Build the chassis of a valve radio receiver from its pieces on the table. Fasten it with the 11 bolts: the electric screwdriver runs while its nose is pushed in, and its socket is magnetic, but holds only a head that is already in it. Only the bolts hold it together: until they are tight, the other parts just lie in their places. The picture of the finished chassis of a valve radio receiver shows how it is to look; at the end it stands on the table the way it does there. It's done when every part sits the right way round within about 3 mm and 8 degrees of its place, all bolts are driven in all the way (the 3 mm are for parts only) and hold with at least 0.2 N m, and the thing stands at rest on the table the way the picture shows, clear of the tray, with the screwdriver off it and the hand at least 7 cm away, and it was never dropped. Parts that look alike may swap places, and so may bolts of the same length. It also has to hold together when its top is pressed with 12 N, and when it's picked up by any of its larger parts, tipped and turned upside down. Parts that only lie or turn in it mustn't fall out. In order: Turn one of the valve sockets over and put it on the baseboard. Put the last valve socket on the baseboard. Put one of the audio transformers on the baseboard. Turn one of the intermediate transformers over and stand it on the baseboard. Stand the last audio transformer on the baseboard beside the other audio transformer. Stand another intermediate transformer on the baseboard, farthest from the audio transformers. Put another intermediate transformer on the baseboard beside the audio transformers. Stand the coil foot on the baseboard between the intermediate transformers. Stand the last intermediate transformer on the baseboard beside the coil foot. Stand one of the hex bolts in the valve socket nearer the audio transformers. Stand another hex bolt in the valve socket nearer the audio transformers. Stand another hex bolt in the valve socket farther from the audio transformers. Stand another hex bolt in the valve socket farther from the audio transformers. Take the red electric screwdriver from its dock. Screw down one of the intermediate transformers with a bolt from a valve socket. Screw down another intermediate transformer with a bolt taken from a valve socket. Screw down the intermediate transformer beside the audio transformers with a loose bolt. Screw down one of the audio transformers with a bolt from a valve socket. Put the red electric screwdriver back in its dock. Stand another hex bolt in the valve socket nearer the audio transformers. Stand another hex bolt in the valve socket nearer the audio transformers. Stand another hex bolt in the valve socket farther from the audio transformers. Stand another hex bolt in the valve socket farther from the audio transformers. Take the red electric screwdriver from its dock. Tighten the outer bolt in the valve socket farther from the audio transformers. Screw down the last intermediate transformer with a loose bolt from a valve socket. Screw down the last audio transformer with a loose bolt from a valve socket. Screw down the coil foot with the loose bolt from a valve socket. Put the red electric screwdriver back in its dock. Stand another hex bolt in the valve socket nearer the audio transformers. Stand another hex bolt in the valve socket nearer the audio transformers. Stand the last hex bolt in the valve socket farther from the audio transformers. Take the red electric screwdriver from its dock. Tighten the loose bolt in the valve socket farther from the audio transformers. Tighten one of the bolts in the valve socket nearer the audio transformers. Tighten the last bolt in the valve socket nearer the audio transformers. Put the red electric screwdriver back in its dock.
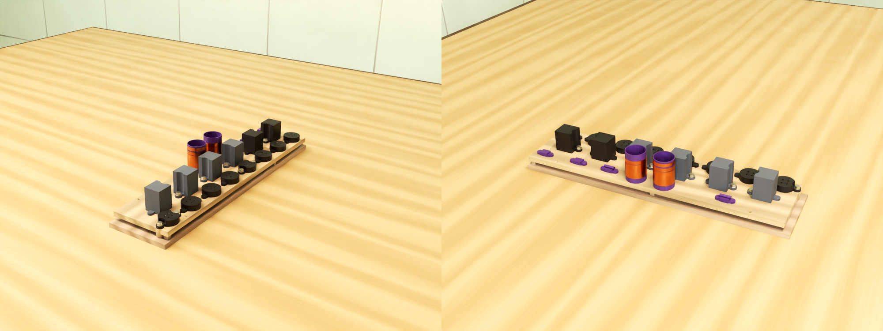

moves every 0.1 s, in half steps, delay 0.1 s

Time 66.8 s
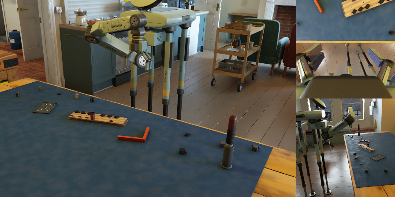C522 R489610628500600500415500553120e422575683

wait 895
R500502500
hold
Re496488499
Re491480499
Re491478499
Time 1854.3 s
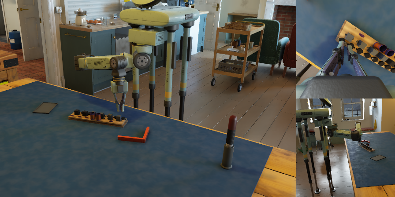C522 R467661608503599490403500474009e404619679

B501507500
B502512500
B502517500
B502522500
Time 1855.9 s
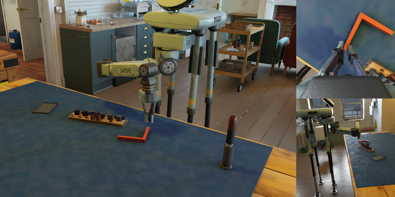C522 R507661576503599490403500474009e442619648

B504538500
B504537500
B504534500
B504530500
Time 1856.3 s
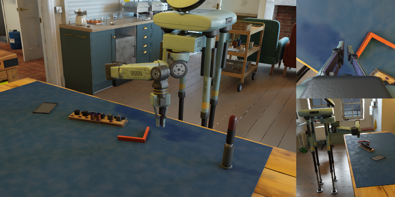C522 R520661565503599490403500474009e456619638

B503527500
B502523500
B502519500
B502514500
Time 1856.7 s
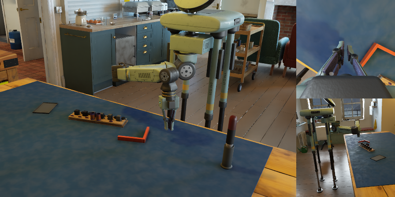C522 R529661558503599490403500474009e466619630

B501509500
hold
hold
hold
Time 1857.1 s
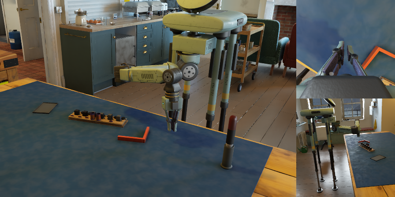C522 R532661556503599490403500474009e469619627

hold
hold
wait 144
R500500500500500500540
R505494494500504500540
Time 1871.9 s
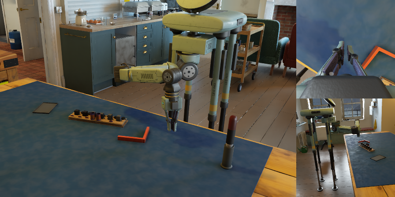C522 R532661556503599490403500474009e469619627

R513484488502508499540
R527468479502512499540
R539456469502520499536
R545446461504524499500
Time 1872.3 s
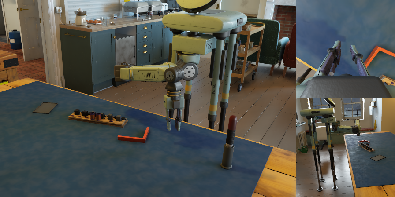C522 R535657554503599490402501480033e470616622

R546438452504528499500
R549436449504528499500e538422434
R553434448503528497500e545412440
R551432449503530497500
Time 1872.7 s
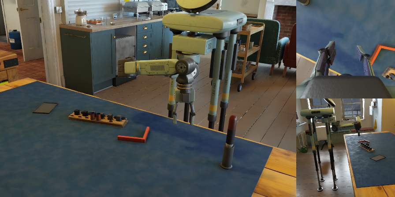C522 R545644544502600493400502500060e477603607

R550432451502530499500
R552430451502528499500
R552434451502528499500
R552432451502530499500
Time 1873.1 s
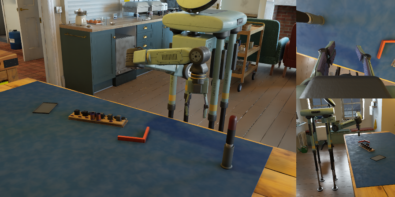C522 R556629533502600495402503522060e489589594

R552432453502530499500
R554434456502528499500e571470453
R556434458502528499500
R554436456502528501500
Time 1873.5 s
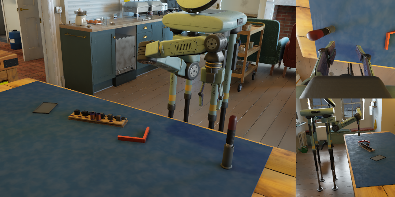C522 R568614523501600497410502543060e504580583

R551434455502528501500
R549442456502528501500
R549450456502526501500
R541480462500520500500
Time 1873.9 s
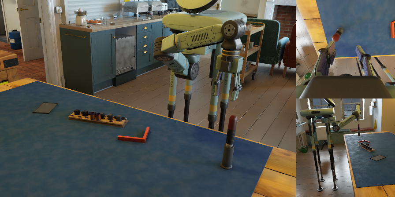C522 R579600513500600500421500562060e523572576

R529512470498514501500
R516538483498510501500
R508546493500504500500
R500546500
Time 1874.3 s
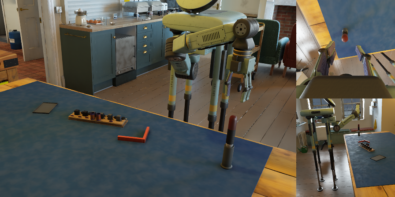C522 R586601507500600501429499571060e532572571

R496546501
R496544499
R498536499
R500520500
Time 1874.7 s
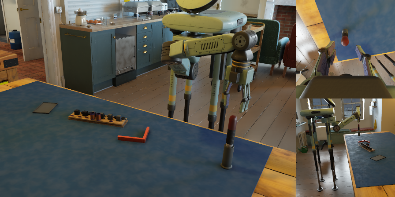C522 R586612507500600501429499571060e528578570

R500506500
hold
hold
hold
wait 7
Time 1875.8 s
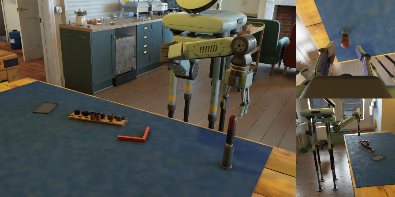C522 R586613507500600501429499571060e527578570

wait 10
R500502500
R500514500
R502532499
R500558500
R498578501
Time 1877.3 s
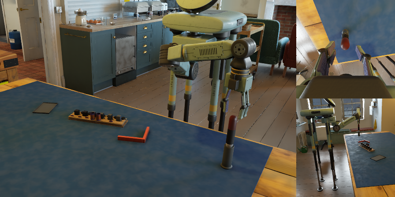C522 R586618507500600501429499571060e527579570

R499584498
R501582498
R501568498
R500546500
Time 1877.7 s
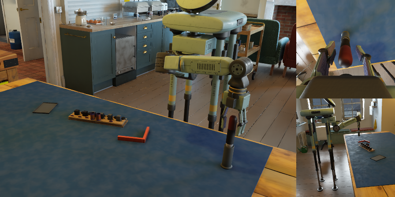C522 R586636506500600501429499571060e522587568

R500524500
hold
hold
R500500500500500500460
R500500500500500500460
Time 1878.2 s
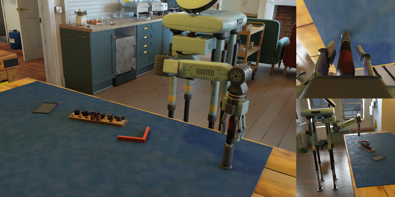C522 R586640506500600501429499571060e521590568

R500500500500500500460
R500500500500500500460
R500500500500500500460
R500500500500500500464
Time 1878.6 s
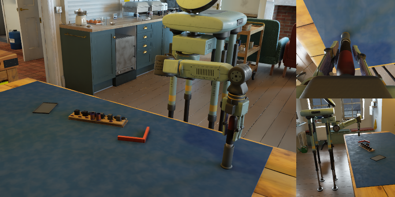C522 R586640506500600501429499571035e521590568

hold
hold
hold
hold
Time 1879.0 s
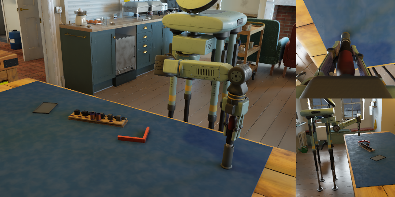C522 R586640506500600501429499571030e521590568

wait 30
R500494500
R502478501
R505456503
R506432505498500501500
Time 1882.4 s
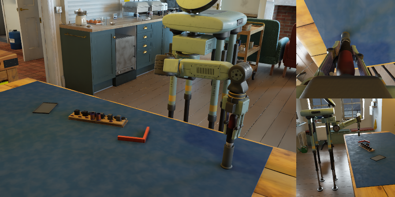C522 R586638506500600501429499571030e521590568

R503418503
R502408501
R500406500
R497404503
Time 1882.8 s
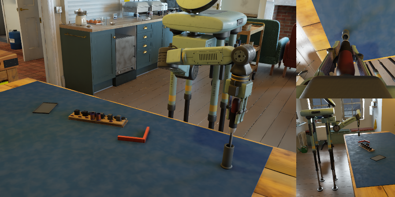C522 R587620507500600500429500571030e525582569

R485412513498506501500
R462438533498518501500
R438462550500530500500
R426490558502534499500
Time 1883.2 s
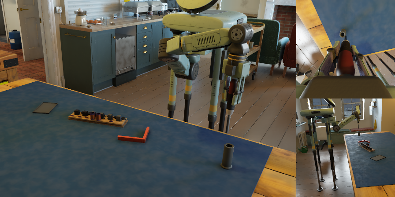C522 R581604512500600499436500577030e525573574

R421504562502536499500e412486562
R417508569502538499500
R418506573502538499500
R419508571502536499500
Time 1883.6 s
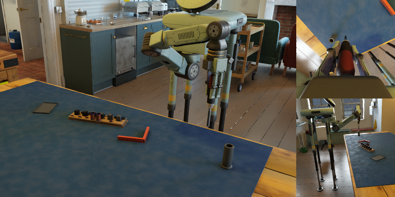C522 R564604526500600499459501591030e507570587

R420508568502536501500e429524561
R420508566502538501500
R417508565502538499500
R418506567502538499500
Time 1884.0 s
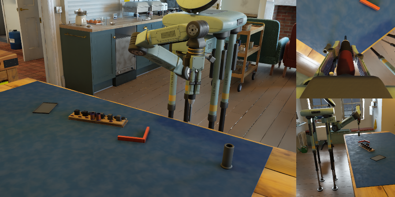C522 R547606540499600499486501599030e491573602

R420504566502536499500
R417504569502538499500
R417504569502538499500
R420506566502536499500
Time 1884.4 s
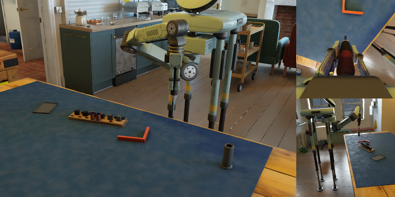C522 R529607555500600499513501599030e480575622

R420508566502536501500e484500605
R423508570501536502500
R422506572500538500500
R422506568500536500500
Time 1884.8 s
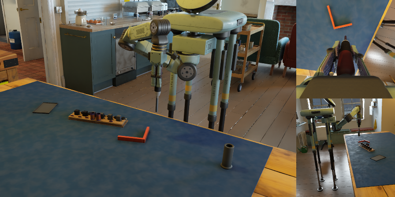C522 R512609570499600499540501592030e476576645

R420506566502536499500e503514591
R420504568502536499500
R419504569500538500500
R417504565501536502500e520506580
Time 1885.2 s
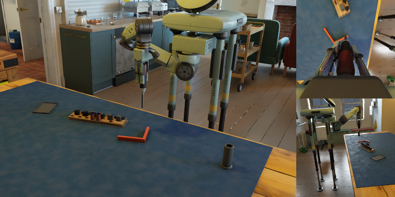C522 R495610585500600500563500577030e476580665

R415504566502536501500e528498577
R420504566502536501500
R427508562501534502500
R432512558500532500500e528500556
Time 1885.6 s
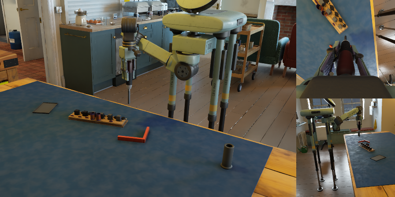C522 R477612599500600500582500557030e481582682

R446518548500526500500e535482548
R466530531501516502500
R484540515501508502500
R494546506
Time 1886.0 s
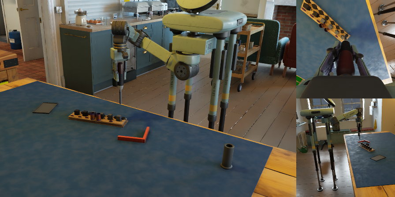C522 R467618608500600500590500543030e487582692

R499546504
R502542501
R500530500
R500514500
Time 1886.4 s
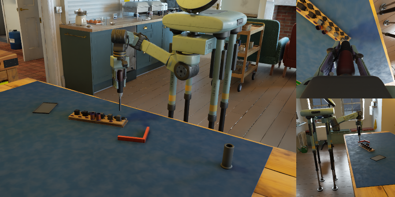C522 R467628609500600500591500542030e486587694

R500502500
hold
hold
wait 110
R501502498
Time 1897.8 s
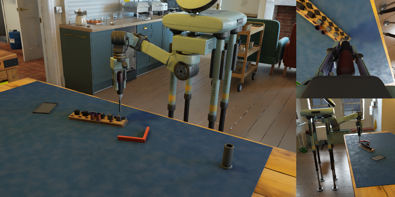C522 R467629609500600500591500543030e486588694

R503506495
R505508494
R505508494
R505506494
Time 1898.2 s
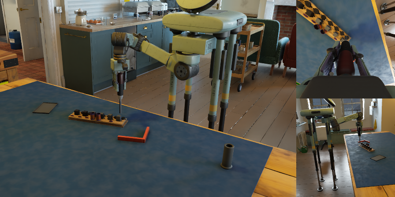C522 R467630608500600500591500543030e485588694

R503506495
R503506497
R503508497
R501508498
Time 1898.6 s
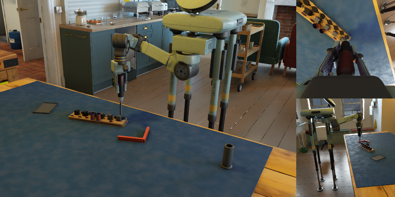C522 R468632607500600500591500543030e485589694

R500508500
R500506500
R500504500
R500502500
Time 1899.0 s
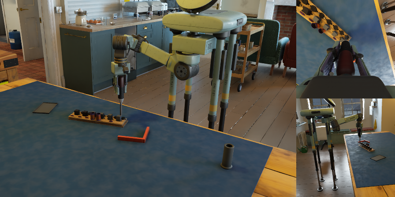C522 R468634606500600500591500542030e484590694

R500502500
hold
R500500500500498500500
R500500500500486500500
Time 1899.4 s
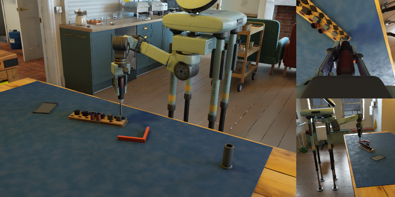C522 R468635606500600500590500543030e484590694

R500500500500472500500
R500500500500466500500e496508499
R500500500500466500500
R500500500500466500500e504492501
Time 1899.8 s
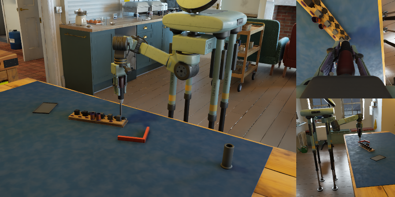C522 R468635606500600500580500560030e484592693

R499502498500466500500e509480503
R500502500500466500500
R500502500500466500500
R500502500500466500500
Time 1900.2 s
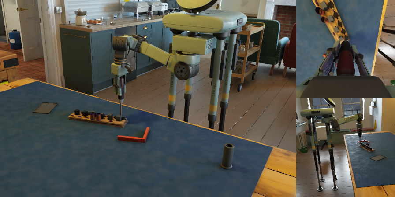C522 R468635606499600501559500581030e484591693

R500502500500466500500
R500502500500466500500e499510502
R500504500498466499500e503494503
R500504500498466499500e508482506
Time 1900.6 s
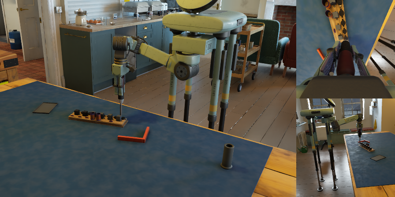C522 R468635606499600501539500592030e483593693

R500502500500466500500
R500502500500466500500
R500504500500466500500
R500504500500466500500
